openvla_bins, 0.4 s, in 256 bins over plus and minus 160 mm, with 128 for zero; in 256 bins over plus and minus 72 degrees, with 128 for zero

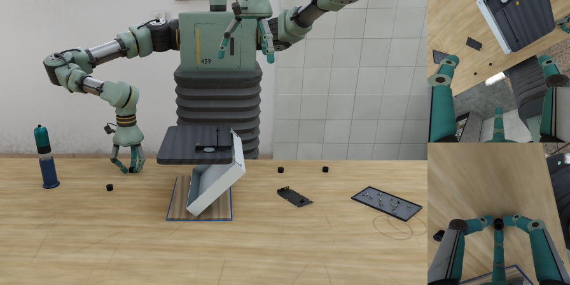R -265 82 1159, 1 93 37, 89 -18 42, 21, tips 0 -20 145, 16 9 144, -15 9 144. L 102 -234 953, 1 93 37, -100 -1 4, 142, tips 0 82 147, 71 -41 147, -71 -41 147. Base. Camera 515, -1 -93 -37

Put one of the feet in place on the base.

128 128 128 128 128 128 0 128 131 127 125 126 127 131 127 127 128 128 128 128 128 128 255 128 128 128 128 128 128 128 128 128 128 128 128
